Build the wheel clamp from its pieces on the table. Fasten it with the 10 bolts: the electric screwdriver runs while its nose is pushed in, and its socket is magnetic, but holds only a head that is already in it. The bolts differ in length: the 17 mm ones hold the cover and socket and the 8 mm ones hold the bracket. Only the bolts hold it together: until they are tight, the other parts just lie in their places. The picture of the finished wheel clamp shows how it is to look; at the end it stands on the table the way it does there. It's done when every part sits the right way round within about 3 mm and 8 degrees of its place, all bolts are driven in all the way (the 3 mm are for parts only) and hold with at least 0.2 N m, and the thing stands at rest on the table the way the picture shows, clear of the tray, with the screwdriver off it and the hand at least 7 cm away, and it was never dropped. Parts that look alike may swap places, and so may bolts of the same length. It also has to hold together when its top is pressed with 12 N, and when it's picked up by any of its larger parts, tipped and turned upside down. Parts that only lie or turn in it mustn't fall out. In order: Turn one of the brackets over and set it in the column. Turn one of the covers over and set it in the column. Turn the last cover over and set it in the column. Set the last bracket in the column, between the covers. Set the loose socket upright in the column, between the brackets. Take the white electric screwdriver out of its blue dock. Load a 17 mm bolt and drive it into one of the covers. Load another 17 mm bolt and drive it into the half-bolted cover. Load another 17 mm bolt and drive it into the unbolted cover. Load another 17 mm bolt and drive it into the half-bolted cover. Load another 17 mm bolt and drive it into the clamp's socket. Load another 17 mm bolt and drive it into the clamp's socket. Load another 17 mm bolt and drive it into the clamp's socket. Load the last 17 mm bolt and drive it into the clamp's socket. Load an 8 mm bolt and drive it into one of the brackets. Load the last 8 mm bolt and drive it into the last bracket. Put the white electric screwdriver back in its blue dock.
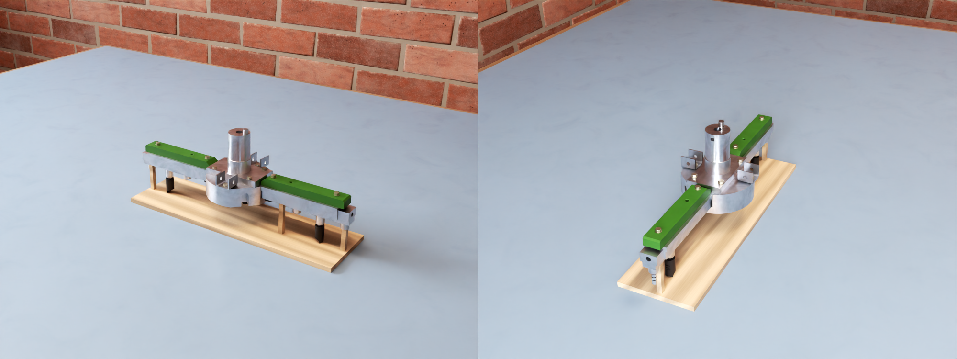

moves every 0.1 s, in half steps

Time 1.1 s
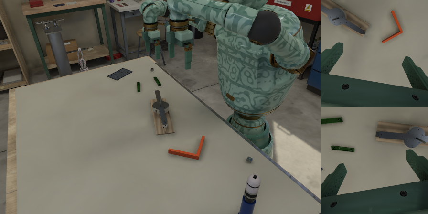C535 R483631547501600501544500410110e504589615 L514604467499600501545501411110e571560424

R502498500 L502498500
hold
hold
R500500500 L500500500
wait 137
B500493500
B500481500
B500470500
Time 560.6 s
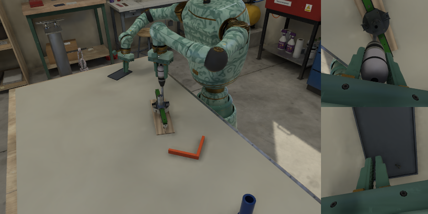C535 R433695630489598485422500562006e476618696 L495644515502600501412501548036e549603468

hold
hold
hold
hold
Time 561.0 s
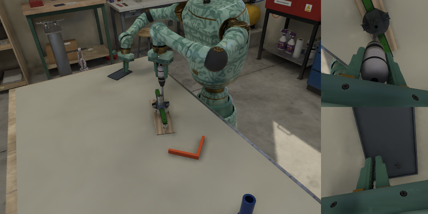C535 R433695630489598485421500562006e476618696 L495644515502600501412501548036e549603468

hold
hold
hold
hold
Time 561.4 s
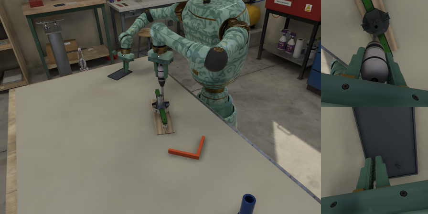C535 R433695630489598485422500562006e476618696 L495644515502600501412501548036e549603468

hold
hold
hold
hold
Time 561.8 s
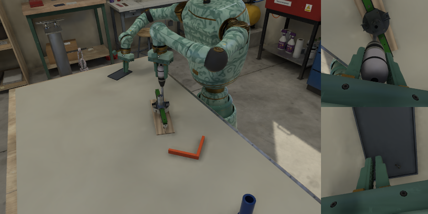C535 R433695630489598485422500562006e476618696 L495644515502600501412501548036e549603468

hold
hold
hold
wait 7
R500500500
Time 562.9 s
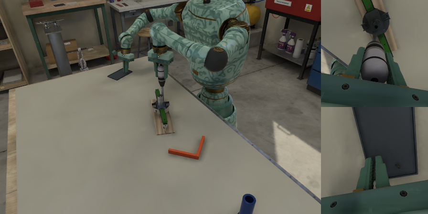C535 R433695630489598485422500562006e476618696 L495644515502600501412501548036e549603468

R500506500
R500510502
R500510502
R500508500
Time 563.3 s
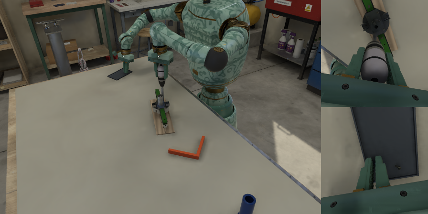C535 R433696630489598485422500562006e476619695 L495644515502600501412501548036e549603468

R500508500 L500504500
R500506500
hold
L500506500
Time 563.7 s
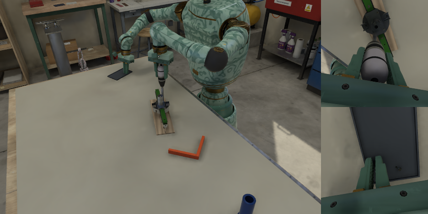C535 R433697630488598485422500562006e476619695 L495644515502600501412501548036e549603468

hold
hold
hold
hold
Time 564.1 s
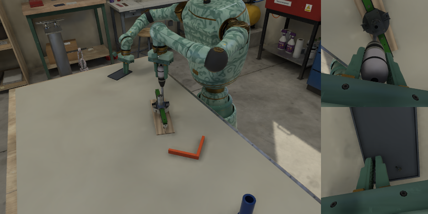C535 R433697630488598485422500562006e476619695 L495645515502600501412501548036e549603468

hold
hold
hold
hold
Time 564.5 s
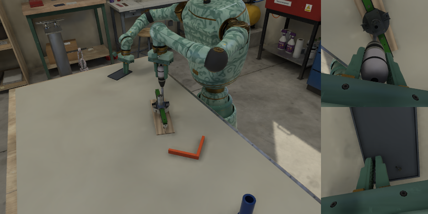C535 R433697630488598485422500562006e475619695 L495645515502600501412501548036e549603468

hold
hold
hold
hold
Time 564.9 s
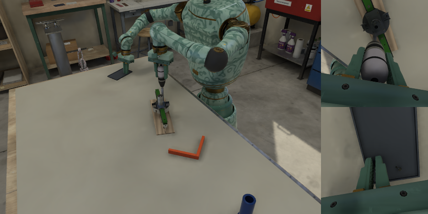C535 R433697630488598485422500562006e475619695 L495645515502600501412501548036e549603468

hold
hold
hold
hold
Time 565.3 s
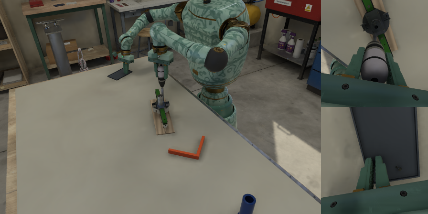C535 R433697630488598485422500562006e475619695 L495645515502600501412501548036e549603468

hold
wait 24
R500504500500500500494
L500508500
L500510500
